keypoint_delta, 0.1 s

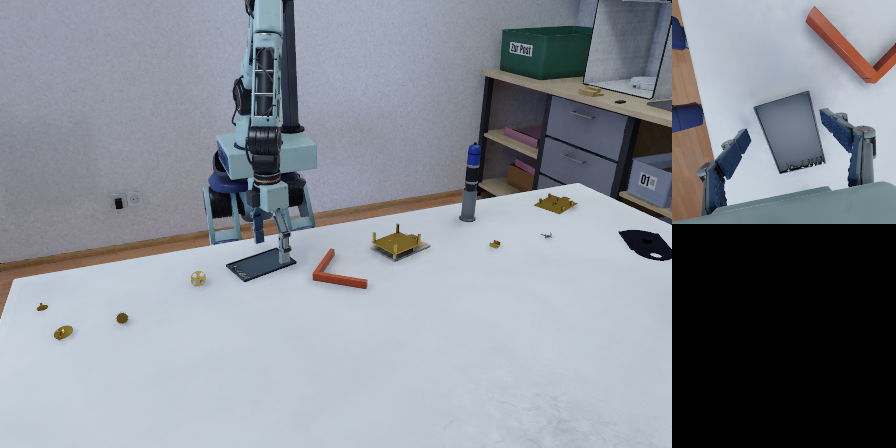R -169 630 1185, -1 100 0, 58 0 -81, 116. Base. Camera 663, 0 43 90, 100 1 0

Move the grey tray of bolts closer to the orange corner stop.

R500497500497500504503500497
